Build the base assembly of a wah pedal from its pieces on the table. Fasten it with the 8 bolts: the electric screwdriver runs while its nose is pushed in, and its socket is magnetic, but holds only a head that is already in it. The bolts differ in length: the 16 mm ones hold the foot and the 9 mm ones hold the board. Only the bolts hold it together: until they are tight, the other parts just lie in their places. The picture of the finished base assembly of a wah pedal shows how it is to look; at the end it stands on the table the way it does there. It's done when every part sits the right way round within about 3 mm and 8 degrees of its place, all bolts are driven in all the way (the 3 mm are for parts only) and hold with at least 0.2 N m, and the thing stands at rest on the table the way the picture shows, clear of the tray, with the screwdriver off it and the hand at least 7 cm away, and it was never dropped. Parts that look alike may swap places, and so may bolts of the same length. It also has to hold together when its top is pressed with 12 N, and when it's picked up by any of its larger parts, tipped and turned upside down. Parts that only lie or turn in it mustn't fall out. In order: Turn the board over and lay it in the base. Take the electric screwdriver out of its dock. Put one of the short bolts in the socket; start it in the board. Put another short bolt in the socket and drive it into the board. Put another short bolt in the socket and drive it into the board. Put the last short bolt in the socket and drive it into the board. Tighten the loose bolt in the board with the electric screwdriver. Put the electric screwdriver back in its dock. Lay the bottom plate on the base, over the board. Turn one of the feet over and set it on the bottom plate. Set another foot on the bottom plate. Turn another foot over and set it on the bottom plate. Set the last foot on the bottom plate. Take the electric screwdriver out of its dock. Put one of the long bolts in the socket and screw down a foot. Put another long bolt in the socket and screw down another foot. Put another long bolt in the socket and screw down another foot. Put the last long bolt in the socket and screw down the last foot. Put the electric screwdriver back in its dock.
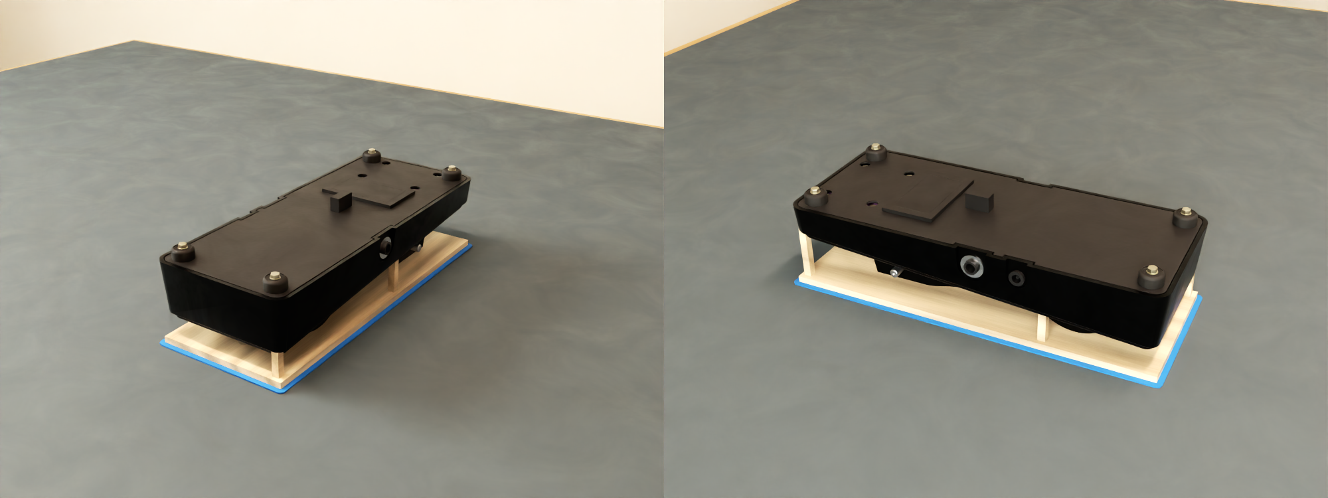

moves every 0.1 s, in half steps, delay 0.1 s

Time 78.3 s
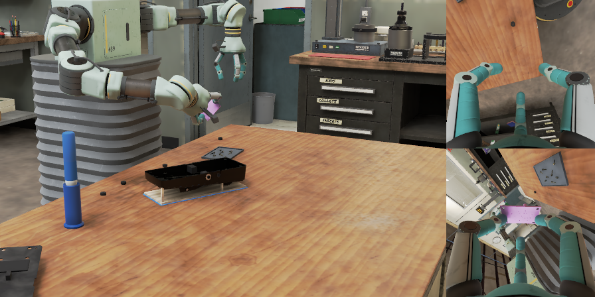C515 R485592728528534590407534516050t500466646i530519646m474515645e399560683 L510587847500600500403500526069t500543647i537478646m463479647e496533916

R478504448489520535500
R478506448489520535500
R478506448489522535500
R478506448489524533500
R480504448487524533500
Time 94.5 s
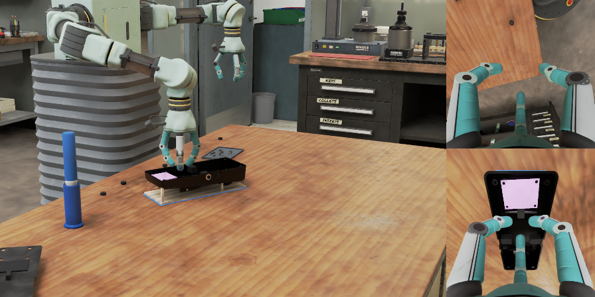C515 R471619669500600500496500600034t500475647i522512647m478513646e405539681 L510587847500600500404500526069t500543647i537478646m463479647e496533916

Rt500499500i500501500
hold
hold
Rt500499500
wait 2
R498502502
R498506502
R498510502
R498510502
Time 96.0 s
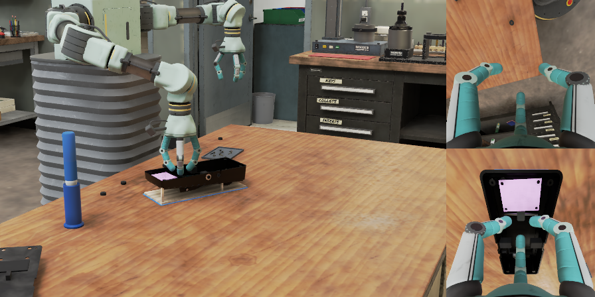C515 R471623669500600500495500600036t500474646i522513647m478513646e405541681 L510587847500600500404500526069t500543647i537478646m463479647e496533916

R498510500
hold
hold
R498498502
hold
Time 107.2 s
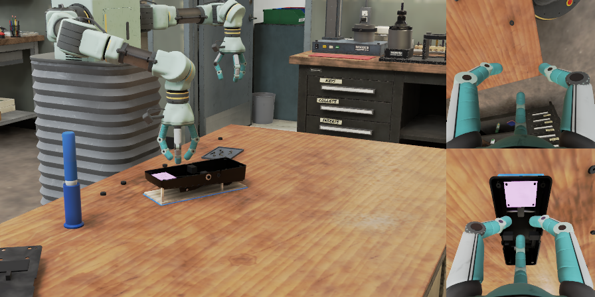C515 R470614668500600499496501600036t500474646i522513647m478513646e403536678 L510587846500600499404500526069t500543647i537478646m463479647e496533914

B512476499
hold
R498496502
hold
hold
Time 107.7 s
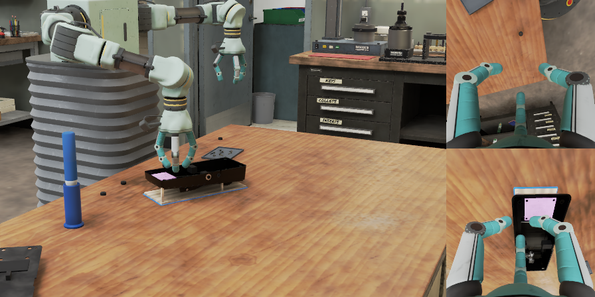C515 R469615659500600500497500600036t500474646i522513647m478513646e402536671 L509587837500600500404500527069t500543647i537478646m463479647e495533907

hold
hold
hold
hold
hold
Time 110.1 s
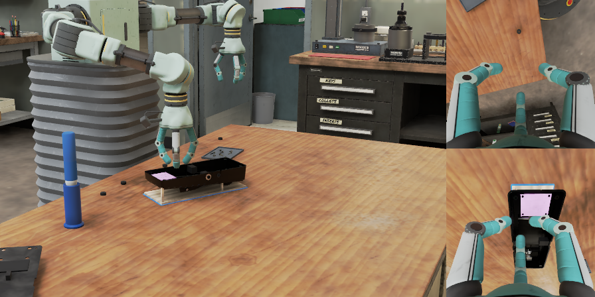C515 R469615659500600500497500600043t500470647i525515647m475514646e402536671 L510587838500600500404500526069t500543647i537478646m463479647e496533907

R468460475
R453444464
R441430457
R434420450
R432416448
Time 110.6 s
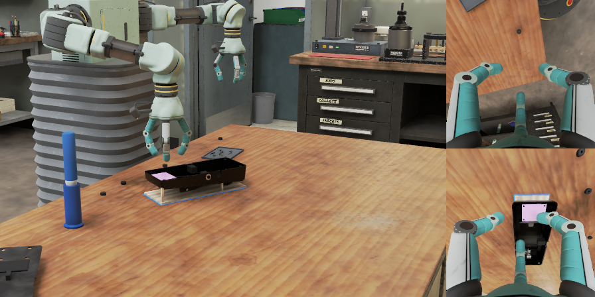C515 R461605653500600500497500600063t500460646i534520647m466520646e392530668 L510587838500600500404500527069t500543647i537478646m463479647e496533907

R432416448
R432416448
R432416448
R432414448
R428420446
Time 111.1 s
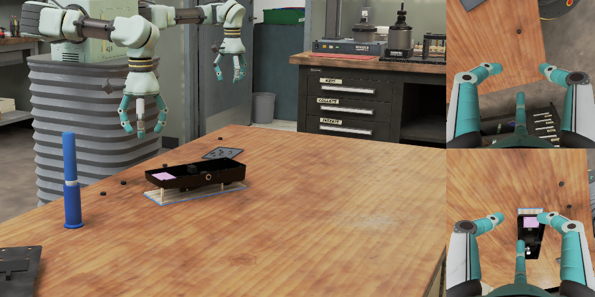C515 R446587641500600500497500600064t500460646i534520647m466520646e379522667 L510587838500600500404500526069t500543647i537478646m463479647e496533907

R426428444
R423446439
R419462433
R414476429
R410486426
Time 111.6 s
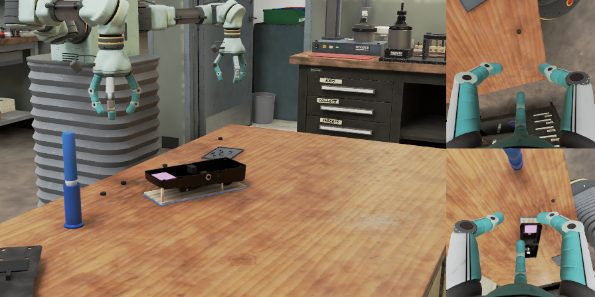C515 R430575628500600500497500600064t500460646i534520647m466520646e371518667 L510587838500600500404500526069t500543647i537478646m463479647e496533907

R413492431
R421496439
R436496452
R453496466
R470498479
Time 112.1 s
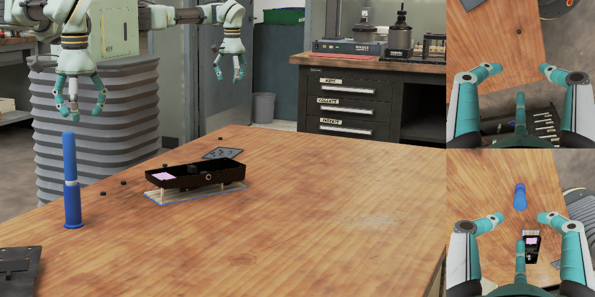C515 R414574614500600501496499600064t500460646i534520647m466520646e367519667 L509587838500600500404500526069t500543647i537478646m463479647e496533907

R485498491
hold
R498496502
hold
hold
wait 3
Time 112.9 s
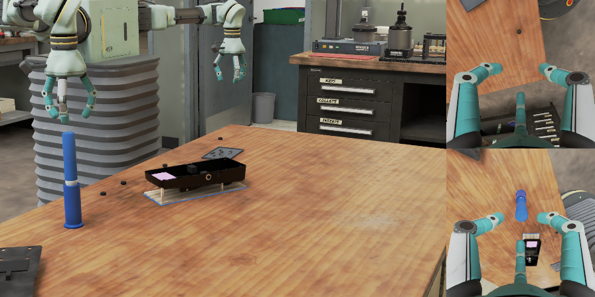C515 R411574612500600500497500600064t500460646i534520647m466520646e367519667 L509587838500600500404500526069t500543647i537478646m463479647e496533907

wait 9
R498498504
R496504504
R496512504
R494528501
R494542501
R494560501498500500500
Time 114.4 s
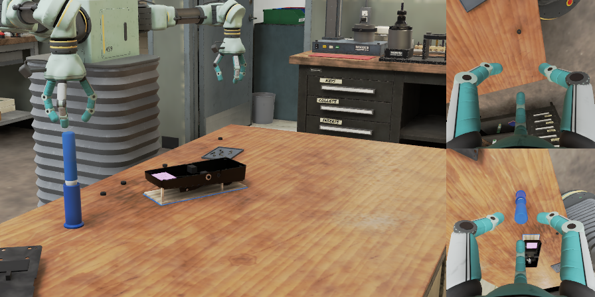C515 R410578612500600500497500600064t500460646i534520647m466520646e366521667 L509587838500600500404500526069t500543647i537478646m463479647e496533907

R494572501
R496582502498500500500
R498584502
R500578504
R500568504
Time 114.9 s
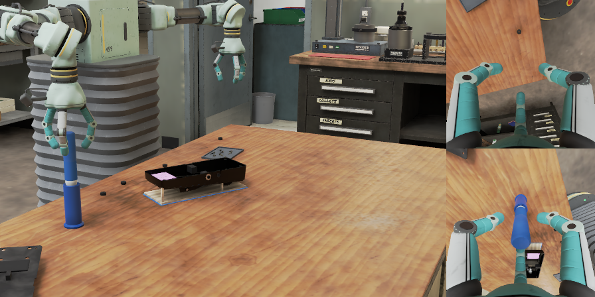C515 R410596611500600500497500600064t500460646i534520647m466520646e365529666 L509587838500600500404500526069t500543647i537478646m463479647e496533907

R500550504
R500532502
R500514502
R498504502
hold
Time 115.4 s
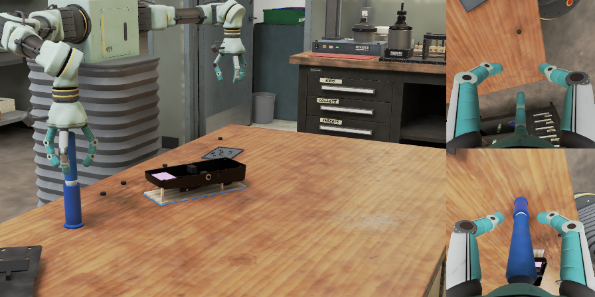C515 R410603611500600499497501600064t500460646i534520647m466520646e366532666 L509587838500600500404500527069t500543647i537478646m463479647e496533907

hold
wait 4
R500500504
R500504504
R500508504
R498508504
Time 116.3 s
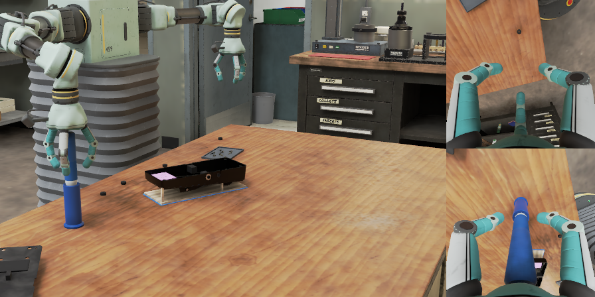C515 R410605612500600499496501600064t500460646i534520647m466520646e366532666 L509587838500600500404500526069t500543647i537478646m463479647e496533907

R498508502
R498508502
R500508502
R500506502
R500506504
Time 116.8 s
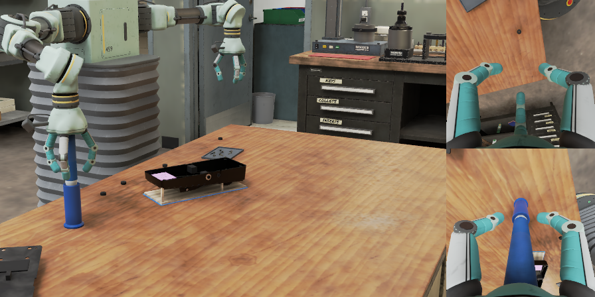C515 R410607611500600499496501600064t500460646i534520647m466520646e366533666 L509587838500600500404500526069t500543647i537478646m463479647e496533907

R498508504
R498496502
R498496502
hold
hold
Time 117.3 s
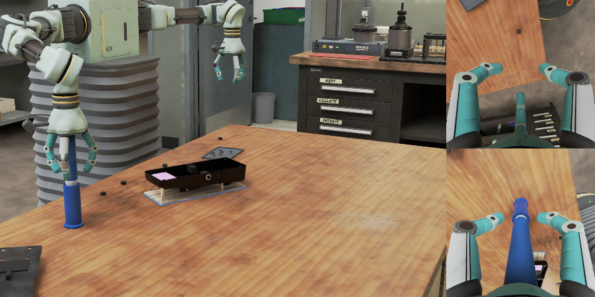C515 R410607611500600499496501600064t500460646i534520647m466520646e367533666 L510587838500600500404500526069t500543647i537478646m463479647e496533907

hold
hold
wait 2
Rt500505500i496497500m504498500
R498498502
Rt500505500i496497500m504498500
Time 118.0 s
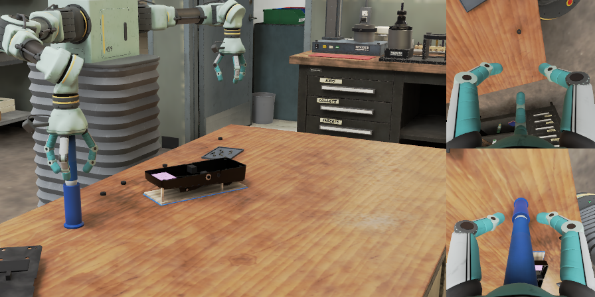C515 R410607612500600499497501600058t500463646i532518647m468518646e366533666 L510587838500600500404500526069t500543647i537478646m463479647e496533907

Rt500505500i495498500m504498500
Rt500505500i495498500m504498500
Rt500505500i495498500m504498500
Rt500505500i496497500m504498500
Rt500505500i496497500m504498500
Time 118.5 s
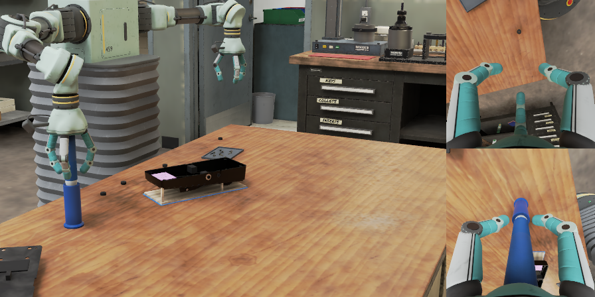C515 R410607611500600499497501600044t500471646i525515647m473516646e366533666 L510587838500600500404500526069t500543647i537478646m463479647e496533907

Rt500505500i496497500m504498500
Rt500505500i495497500m504498500
Rt500504500i495498500m504498500
Rt500504500i495498500m504498500
Rt500504500i495497500m504498500
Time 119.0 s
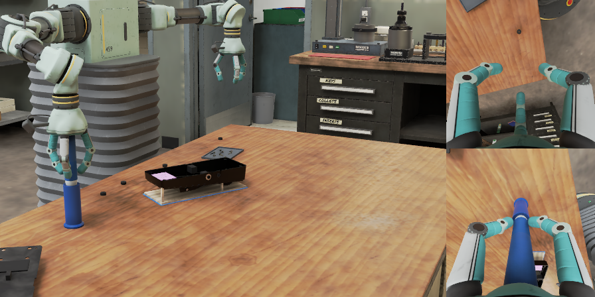C515 R410607611500600499497501600030t500478646i519511647m479513646e366533666 L510587838500600500404500526069t500543647i537478646m463479647e496533907

Rt500504500i496497500m504497500
Rt500505500i500499500m499500500
Rt500507497i489494495m510494496
Rt500517491i477487485m522487487
Rt500525485i467481475m533481477
Rt500525485i467481475m533481477
Rm532482477
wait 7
Ri468482475
R500492502
R500486502
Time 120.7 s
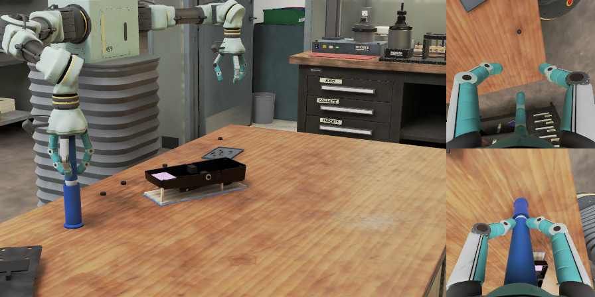C515 R410607611500600499497501600023t500482646i516509646m481511646e366533666 L509587838500600500404500526069t500543647i537478646m463479647e496533907

R500474502i468483476
R500462502m532483477
R500444502
R500434502
R500420502502500500500
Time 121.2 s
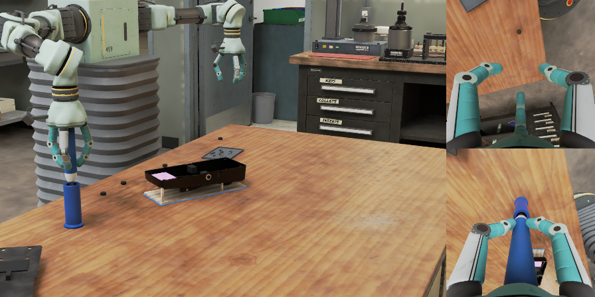C515 R410599611500600499497501600023t500482646i516509646m481511646e366530666 L509587838500600500404500526069t500543647i537478646m463479647e496533907

R500412504
R500404504i467483476
R499402506
R498406506
R498418506
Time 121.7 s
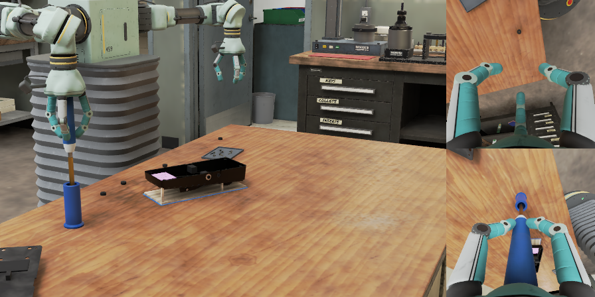C515 R410581611500600500497500600023t500482646i516510646m481511646e366523666 L509587838500600500404500526069t500543647i537478646m463479647e496533907

R498436504
R500456504
R500476504
hold
Rm533483477
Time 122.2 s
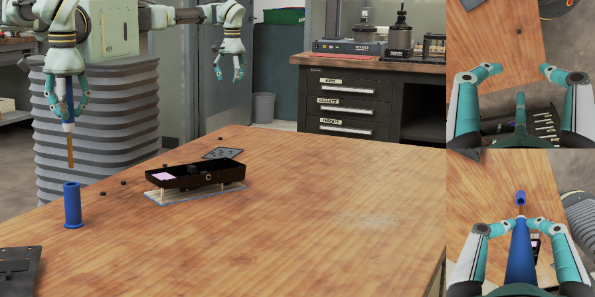C515 R410572611500600500497500600023t500482646i516510646m481511646e367519667 L510587838500600500404500526069t500543647i537478646m463479647e496533907

hold
hold
hold
hold
hold
hold
hold
hold
hold
hold
hold
hold
hold
hold
hold
Rm533484477
Ri467484476
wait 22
Rm533484476
hold
hold
hold
Ri466485476
hold
hold
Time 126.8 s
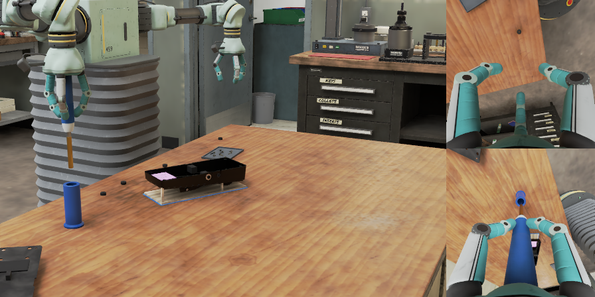C515 R410573611500600500497500600023t500483646i516510646m481511646e367519667 L509587838500600500404500526069t500543647i537478646m463479647e496533907

Rm534484476
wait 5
Rt500523486 Lt500504501i503498501m496498500
Lt500515503i513492503m486492502
Lt500527503i524486503m475485502
Lt500531500i526485500m474485500
Lt500524497i522488497m478487497
hold
